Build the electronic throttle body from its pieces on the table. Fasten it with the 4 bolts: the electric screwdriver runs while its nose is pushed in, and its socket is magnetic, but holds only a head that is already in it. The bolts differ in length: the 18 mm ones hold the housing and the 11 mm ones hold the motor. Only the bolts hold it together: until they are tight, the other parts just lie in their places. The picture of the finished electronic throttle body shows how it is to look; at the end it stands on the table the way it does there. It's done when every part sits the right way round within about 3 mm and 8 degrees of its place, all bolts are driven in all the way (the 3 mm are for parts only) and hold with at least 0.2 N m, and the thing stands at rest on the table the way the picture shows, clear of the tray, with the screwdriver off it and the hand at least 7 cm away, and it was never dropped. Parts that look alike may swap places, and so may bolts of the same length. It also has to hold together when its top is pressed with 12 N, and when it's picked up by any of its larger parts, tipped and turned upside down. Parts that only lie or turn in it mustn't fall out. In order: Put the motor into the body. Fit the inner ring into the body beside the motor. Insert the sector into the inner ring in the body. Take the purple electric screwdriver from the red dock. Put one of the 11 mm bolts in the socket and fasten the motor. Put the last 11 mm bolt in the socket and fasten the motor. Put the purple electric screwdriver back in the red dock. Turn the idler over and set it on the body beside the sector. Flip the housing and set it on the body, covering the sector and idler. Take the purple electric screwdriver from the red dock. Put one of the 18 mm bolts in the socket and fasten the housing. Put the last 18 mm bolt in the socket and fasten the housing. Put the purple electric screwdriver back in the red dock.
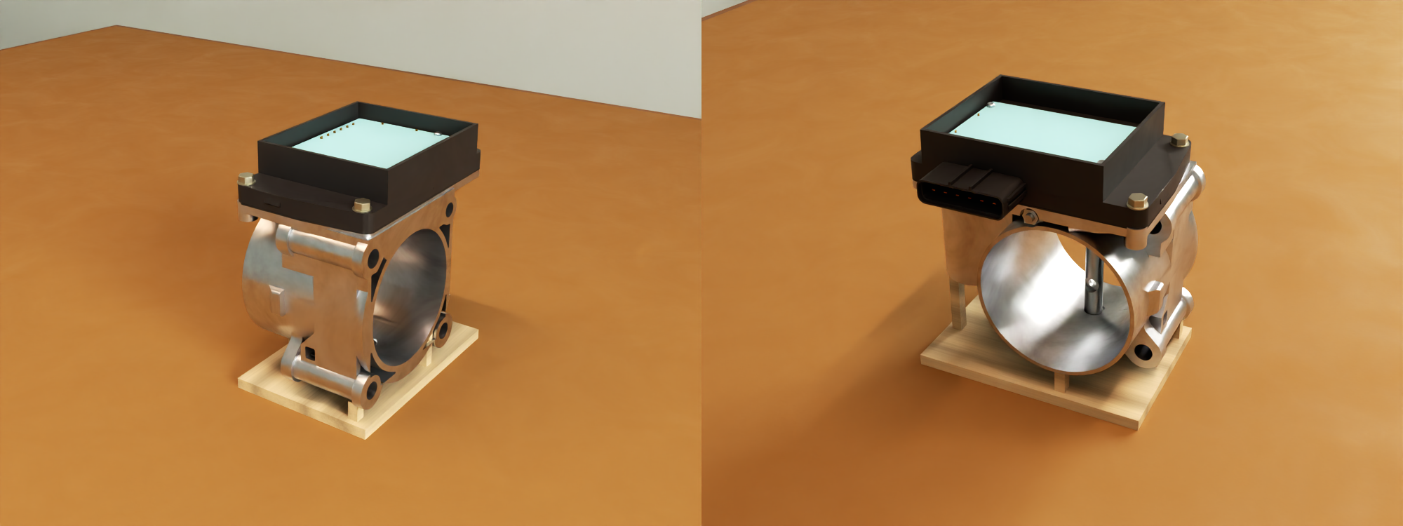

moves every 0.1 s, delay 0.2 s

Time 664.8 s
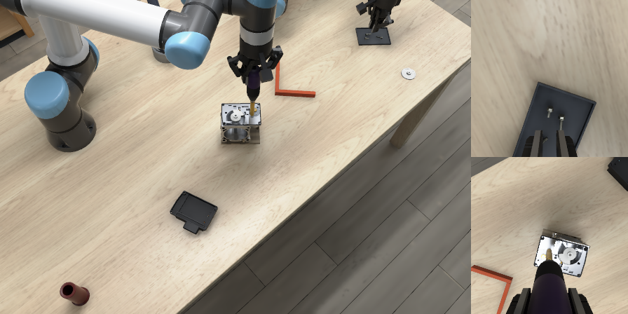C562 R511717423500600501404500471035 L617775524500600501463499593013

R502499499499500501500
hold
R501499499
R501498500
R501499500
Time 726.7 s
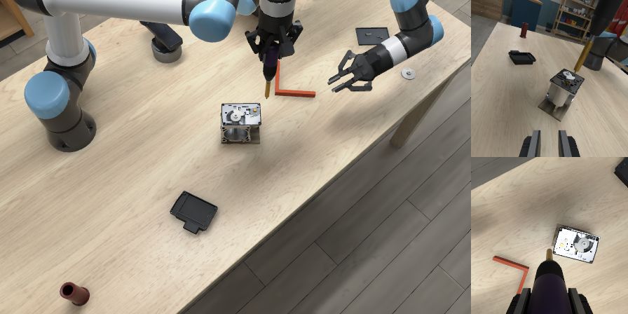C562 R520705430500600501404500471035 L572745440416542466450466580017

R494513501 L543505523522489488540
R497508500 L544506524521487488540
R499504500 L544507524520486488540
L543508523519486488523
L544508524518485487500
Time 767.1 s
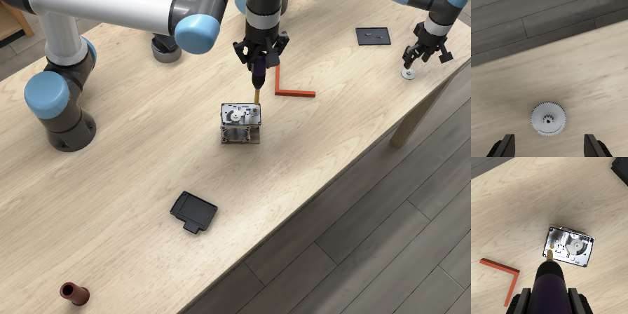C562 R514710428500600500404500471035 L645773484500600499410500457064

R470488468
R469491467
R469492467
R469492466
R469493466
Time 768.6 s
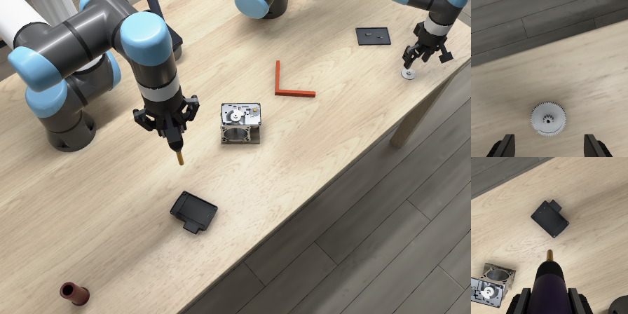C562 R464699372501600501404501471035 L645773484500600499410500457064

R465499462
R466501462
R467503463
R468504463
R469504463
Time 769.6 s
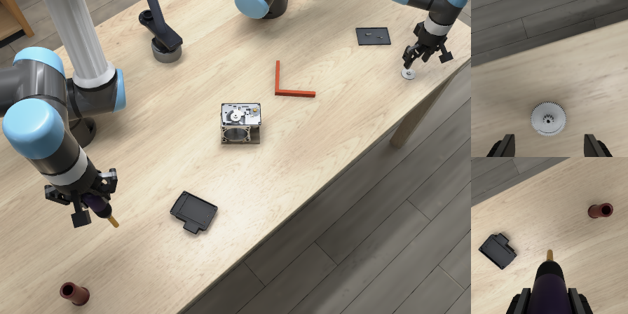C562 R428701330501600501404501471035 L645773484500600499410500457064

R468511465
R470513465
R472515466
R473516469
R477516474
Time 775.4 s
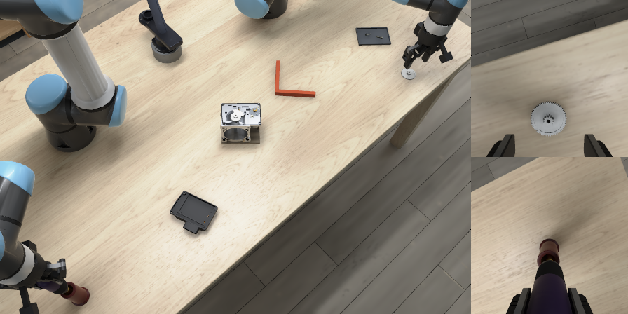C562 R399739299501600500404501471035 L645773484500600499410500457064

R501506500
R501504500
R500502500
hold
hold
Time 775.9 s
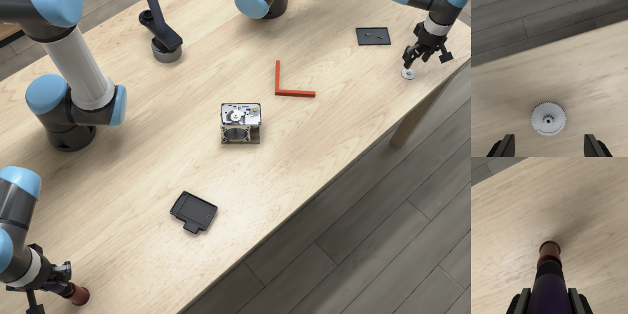C562 R400745299501600500404501471035 L645773484500600499410500457064

R500499500500500500500
hold
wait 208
R499500500500500500520
hold
hold
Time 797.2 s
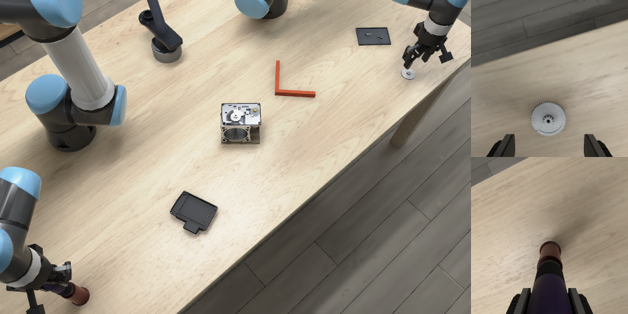C562 R400745299502600500404501471035 L645773484500600499410500457064

hold
R501499500 L500501500
R501496500 L500506500500502500500
R500491501 L500512501500504500500
R500483501 L500520502500506500500
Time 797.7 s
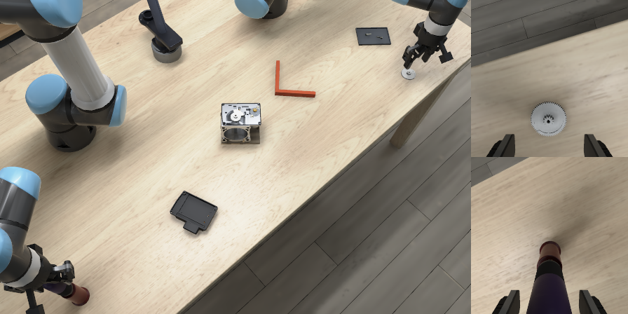C562 R400745299502600500404501471055 L645773484500600499410500457064

R500476500 L500524502500506500500
R500472500 L499522502500504500500
R500470501 L499516501500502500500
R503470503 L499511501
R508472507 L499507500
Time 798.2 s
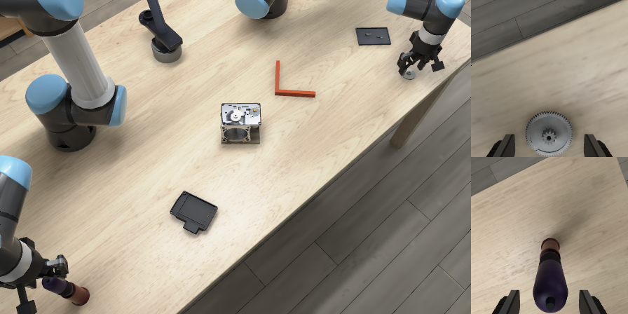C562 R400733299502600499404501471055 L645784485499600499406499465064

R516476513
R524480518 L500500500500500500474
R531486522
R536491525
R539495527 L499504500501500500493
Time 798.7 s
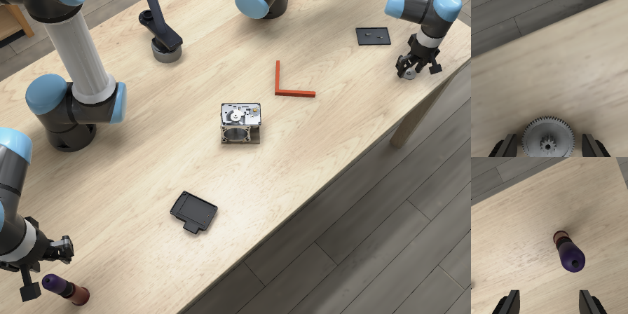C562 R408720306501600500404501471055 L645786485500600500406499466049

R540499527
R540501526
R540504526
R486499491500500500500 L500500500
hold
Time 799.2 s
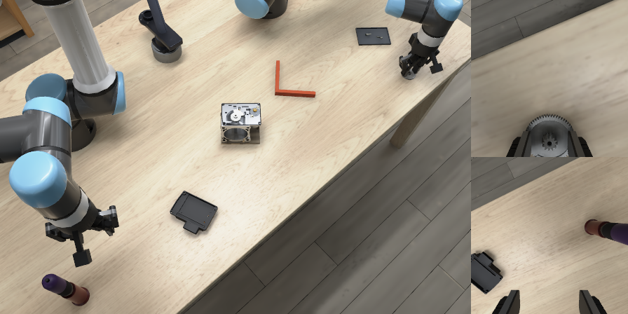C562 R430718321501600500404501471055 L645785485500600500406500466035

L500501500500500500503
R500499500 L500501500
hold
hold
L500500500
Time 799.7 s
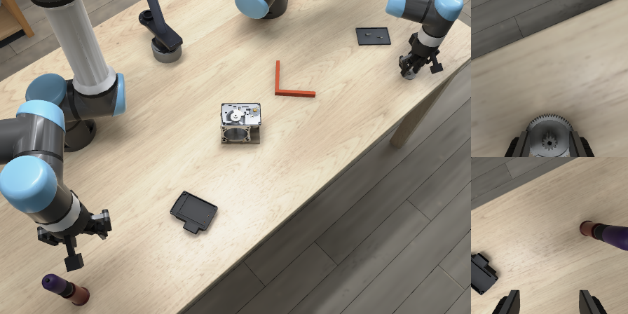C562 R424718317501600500404501471055 L645785485499600500406499466038

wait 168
L500500500500500500520
hold
hold
hold
hold
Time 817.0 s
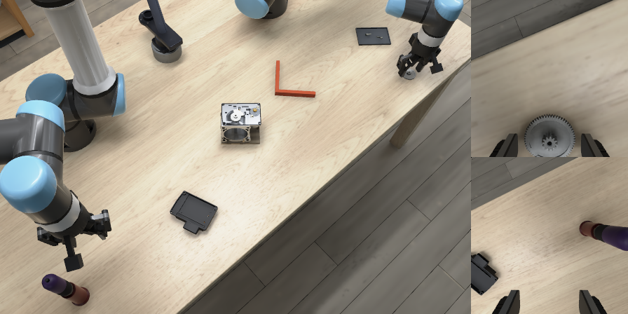C562 R424718317501600500404501471055 L645785485499600500406500466059

L500502500
L500503500
L500503499
L500502499
hold
hold
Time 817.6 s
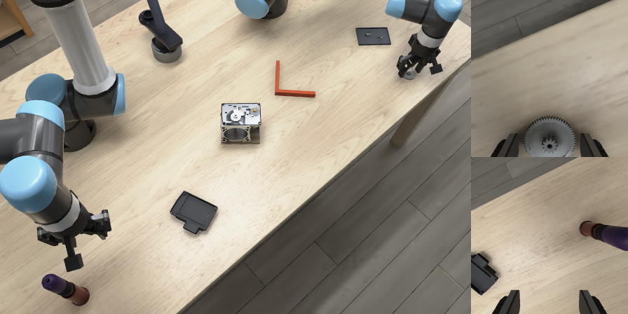C562 R424718317501600500404501471055 L645786485499600500406500466058

hold
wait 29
L500500500500500499493
hold
hold
L500500500500500500496
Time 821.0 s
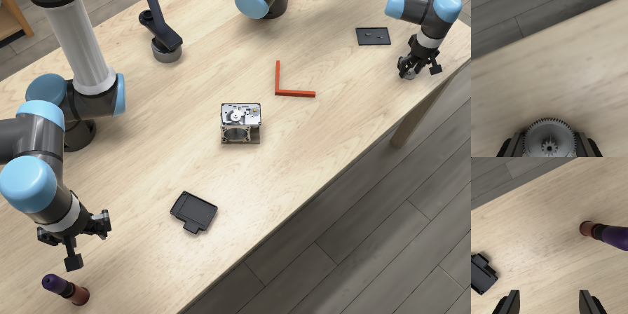C562 R424718317501600500404501471055 L645787485500600500406500466051

hold
L500500500500500500496
hold
L500500500500500500490
L500500500500500500490
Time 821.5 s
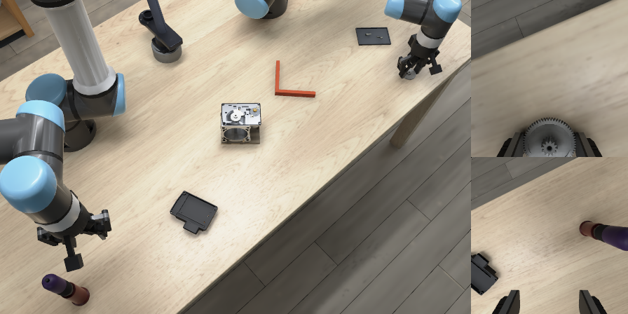C562 R424718317501600500404501471055 L645787485500600500406500466049

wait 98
R501500501 L500499500
R504500503500499498500 L500496499
R509500508500497496500 L499491499500501501500
R515499514499496493500 L496483497500505503500
R520498519499495491500 L492477493499510506500
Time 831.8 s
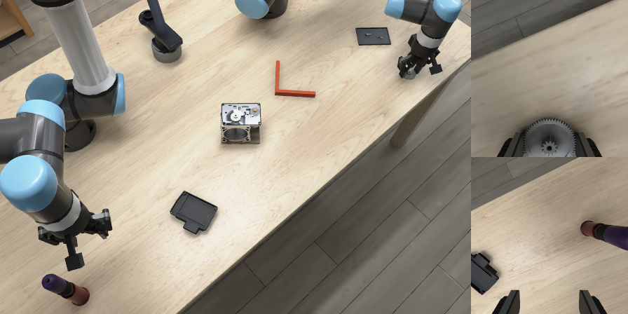C562 R424718318501600500404501471055 L645786485500600500406500466048

R524498523499494489500 L485472487499516510500
R528498526499493488500 L479470482498522514500
R530498528498493487500 L476470479496526516500
R531498529498493486500 L473471477494527518500
R530497530498493486500 L471472475492528518500
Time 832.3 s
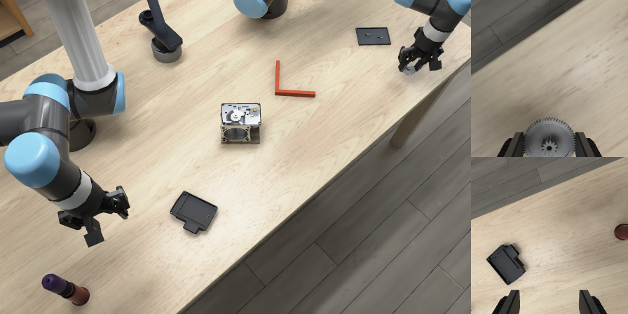C562 R436717329519598499410517460055 L639773479487599500401487490048

R529497531498493487500 L469475475491527518500
R529497531497493487500 L467476473489527519500
R529497530497494487508 L468476471487526519500
R531497530497494486500 L466475470485525519500
R532498530497493486500 L465476470483524520500
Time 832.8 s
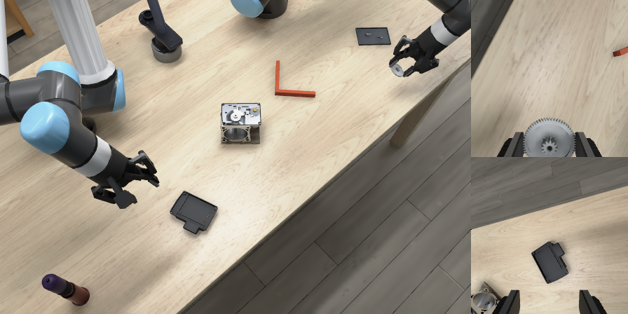C562 R452716346542591499422535448055 L623758465457590500418461543048

R531497529496494487500 L466479470482523520500
R532496529496494487500 L465480470480523520500
R531496528496494487500 L464480470478521520500
R532497529495495486500 L462480468476519520500
R532497530495495486500 L462480468475518520500
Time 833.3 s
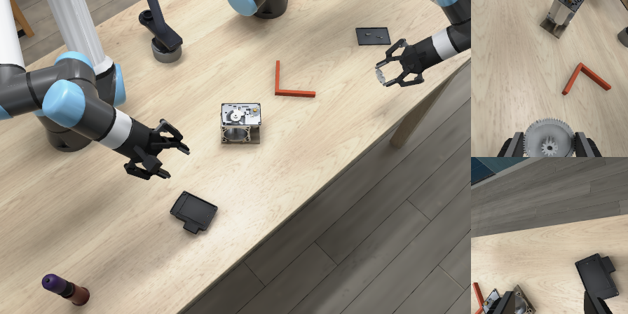C562 R469714362562578499439548437063 L604746449429571500463462585048

R531497529495495487500 L462481468474516520500
R530497528494495487500 L462483469473514521500
R531497528494495487500 L462484470473512521500
R533498528494496486500 L461483470472510520500
R534498527494496486500 L461482471471508520500
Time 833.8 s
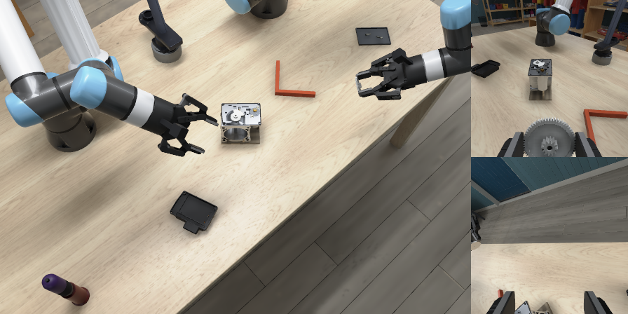C562 R484712377577564499455553428063 L585736433411546500499498600048

R534499527494496486500 L461483473471506520500
R535500526494496486500 L461483475471504520500
R536501524494496486500 L462483476471502520500
R535501521494497487500 L464484478472500519500
R533503519494498487500 L464485481475499518500
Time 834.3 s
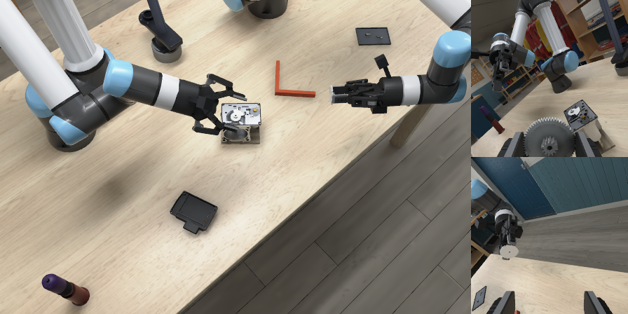C562 R504711394591542499475552418063 L562725416400509500506557582048

R530503515495498489500 L465486484479498515500
R527503511496498491500 L470490488485498511500
R522501507497498493500 L476494493491498507500
R515502502 L485497497496499504500
R509501500 L491498499
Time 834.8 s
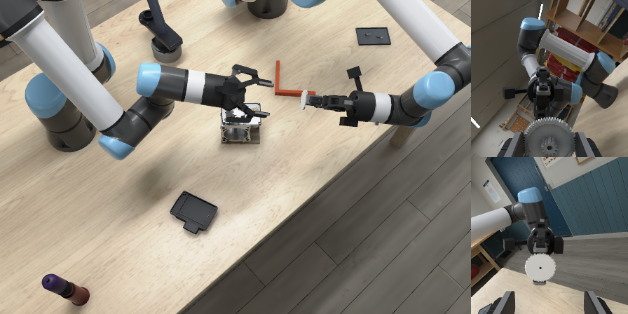C562 R521712403597523500488547412063 L543716406401483501486585551048

R504500500500500499500
hold
hold
hold
hold
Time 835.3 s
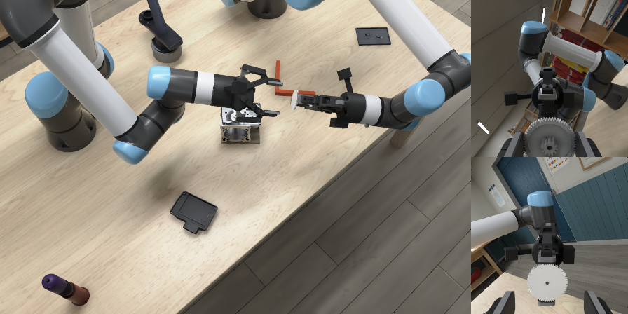C562 R526712404598520500491546412063 L538715405402480501483586547048

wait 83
R503501501
R506501501
R511502501500501500500
R514503501
R514503500
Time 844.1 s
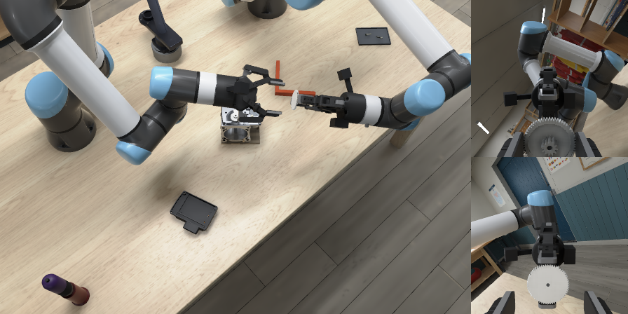C562 R528713404598520500490546412063 L538715405402480501483586547048

R512503500
R508502500
R504502500
R502500500
hold
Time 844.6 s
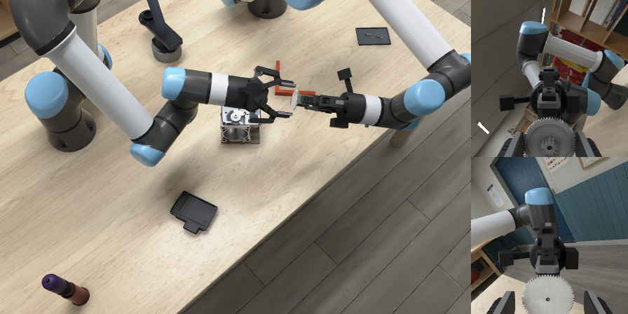C562 R534714405598520499490546412063 L538715405402480501483586547048

hold
R500500500500500500487
hold
hold
hold
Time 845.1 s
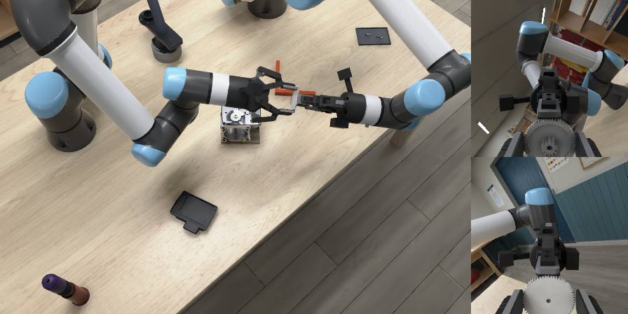C562 R534714405598520499490546412050 L538715405402480501483586547048

R500500500500500500487
hold
hold
R501499502500500500497
hold
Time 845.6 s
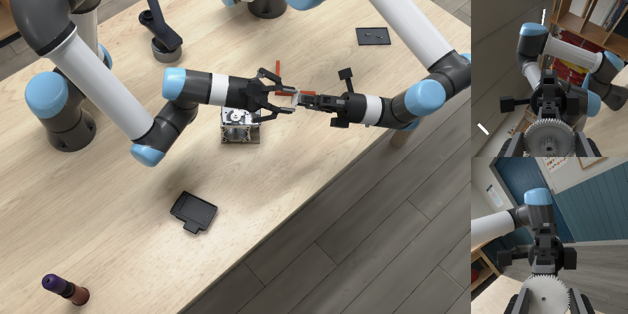C562 R534715404598520499489546412038 L539715406402480502483586547048

R502499502500499499490
R502499502500499499490
R502499503500499500506
R500500500500500500500 L500500500500500500500
hold
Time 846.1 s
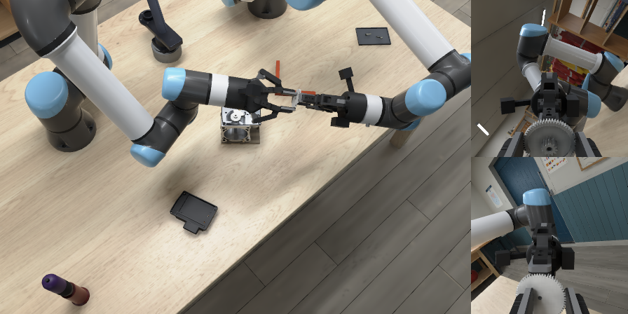C562 R534715404598520498489546412030 L539715406402479502483586547048

hold
hold
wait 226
R500500500500500500528
hold
hold
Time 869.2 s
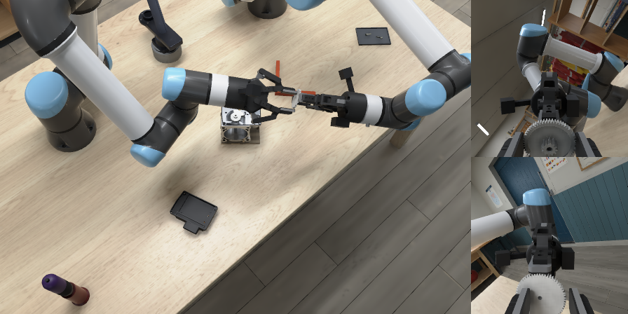C562 R534715404598520498489546412037 L539715406402479502483586548048

hold
hold
R500499501500502501500
R500499503499504502500
R501498504499506503500
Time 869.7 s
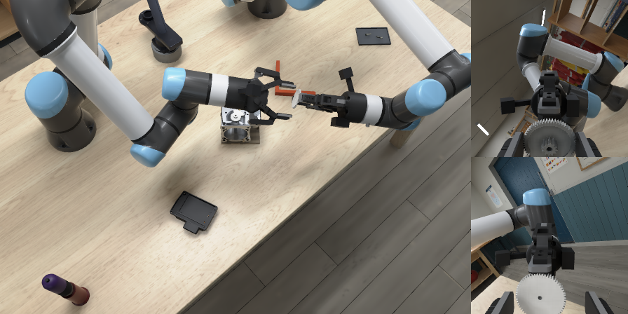C562 R534715404598520498488546412065 L539715406402479502483586548048

R502498504499508503500
R503498504499507503500
R503499504499505502500
R503500501
R503501499500501501500
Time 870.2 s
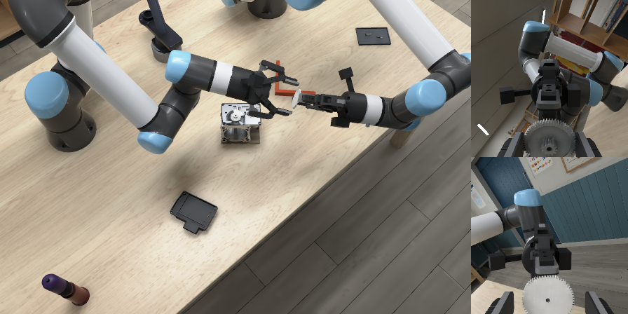C562 R535714406596525487477543413065 L539715406402479502483586547048

R502501499
hold
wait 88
R500500500500500500486
hold
hold
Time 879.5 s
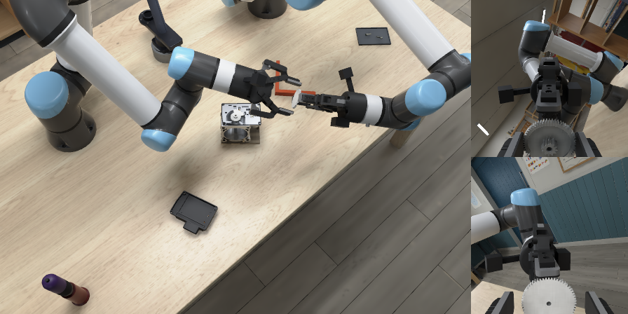C562 R536714406595526485475543413065 L539715406402479502483586548048

hold
R500500500500500500496
hold
R500500500500500500490
R500500500500500500490
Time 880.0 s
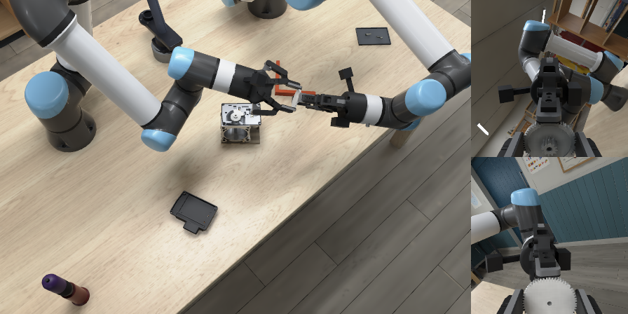C562 R536714406595526485475543413048 L539715406402479502483586547048

R500500500500500500490
hold
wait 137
L500500500500500500515
L500500500500500500510
hold
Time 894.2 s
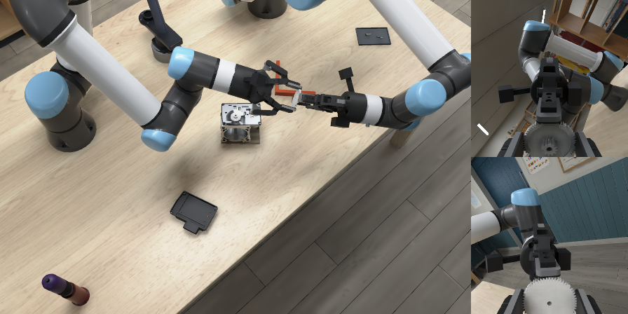C562 R536714406595526485475543413048 L539715406402479502483586548048

hold
L501500500
L504501500
L509502500
R497500500 L516504501500500498500
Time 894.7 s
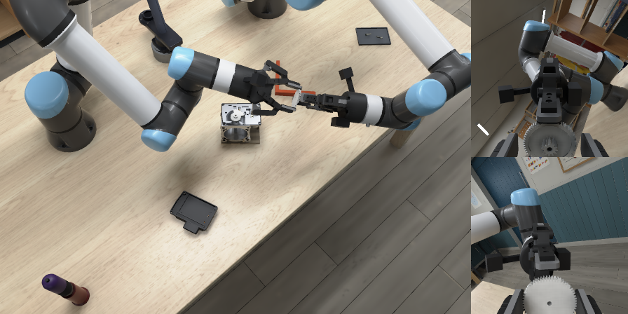C562 R536714406595526485475543413048 L539715406402479502483586547058

R493501500499500501500 L521505503500500494500
R486502502497499506500 L523507507499500487500
R480505506495497511500 L526508511499500479500
R477510510493494518500 L526508516499500472500
R476515513490491523500 L525509522499500467500
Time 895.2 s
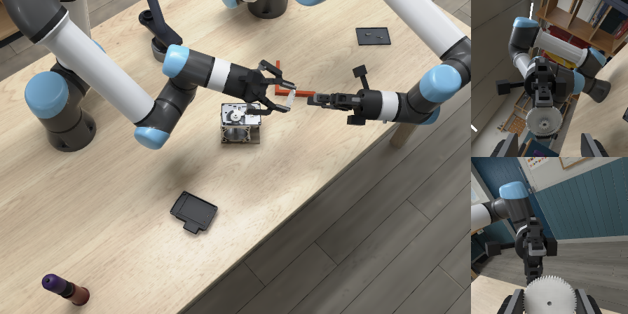C562 R531715407594530485474539412048 L550718408400493502495588547058

R477521517489489527500 L522509525499500464500
R480526520489488529500 L520510526499499463500
R485528522490486529500 L516509528498500463500
R488530521492484529500 L515509530498500463500
R491531518493483528500 L514508530499500463500
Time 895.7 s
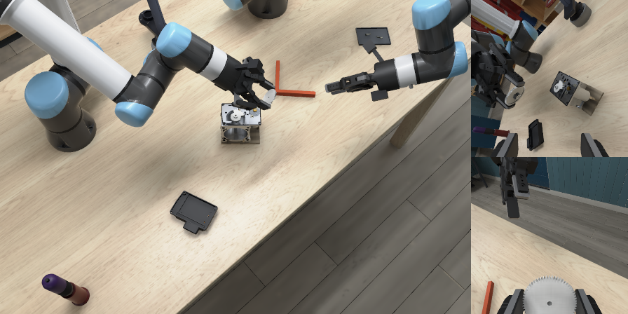C562 R520726415575566493482509402048 L562724421414550502545576547058

R492532516495482528500 L514507530499500463500
R492534515497481527500 L514506530499500463500
R492533514498481525500 L513505529499500464500
R493531511499484520500 L512504525499500467500
R494526507500488515500 L511503521499500472500
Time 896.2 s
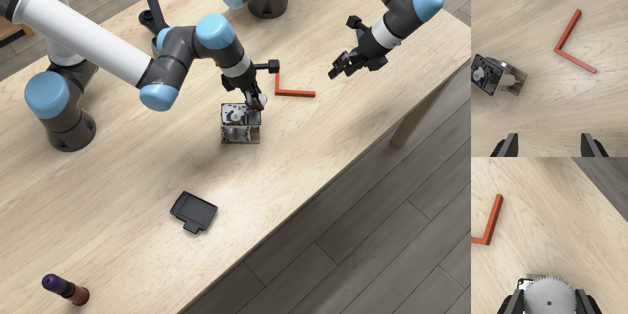C562 R515742424538593501513496401048 L570728436456590501580538546058

R497518504500493509500 L508502514499500480500
R499511502500496505500 L505501509500501486500
R499505501 L502501504
L500501501500500497500
L500500500
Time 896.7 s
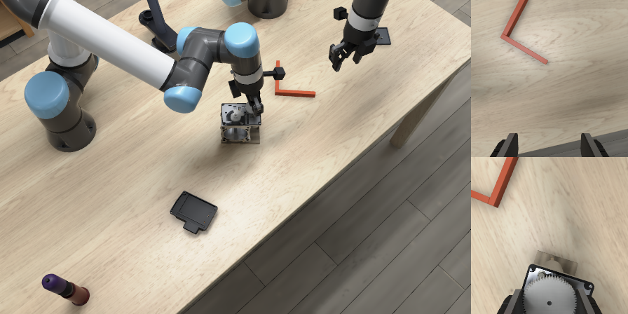C562 R513754427513599505533500406048 L575729446498600500589502546058

hold
hold
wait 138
R499500500
R496501498
R493503497501500500500
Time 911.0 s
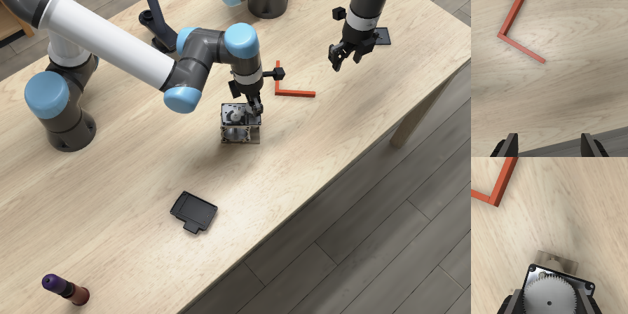C562 R512755427513599505533501406048 L575729446500600500589499546058

R491504496
R491504496501500501500
R493505497
R496505498
R498504499
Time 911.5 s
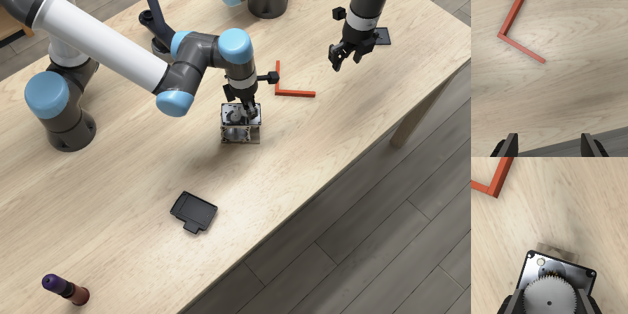C562 R508757426512599507533502406048 L575729446500600500589499546058

R498504499
R498502499
R498501498
R498500499
R498499499
